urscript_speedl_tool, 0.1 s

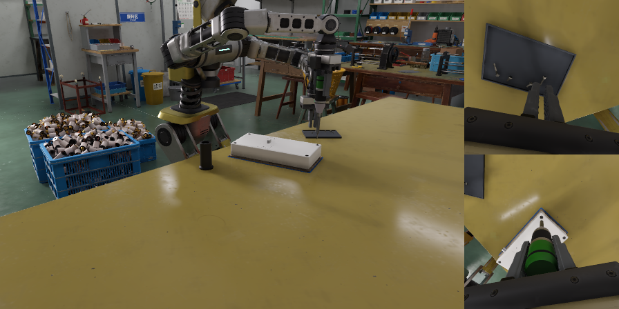R 296 249 1233, 0 100 0, 46 0 -89, 36. L 342 451 1526, 0 100 -1, -100 0 -9, 10. Base. Camera 490, 0 36 93, 100 0 0

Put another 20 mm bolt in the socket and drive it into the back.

speedl(in_tool([0.010, 0.007, 0.043, 0.00, 0.00, 0.00]), a=5) # right
rq_move(194) # right
speedl(in_tool([0.000, 0.000, 0.000, 0.00, 0.00, 0.00]), a=5) # left
rq_move(232) # left
set_base([0.000, 0.000, 0.00])
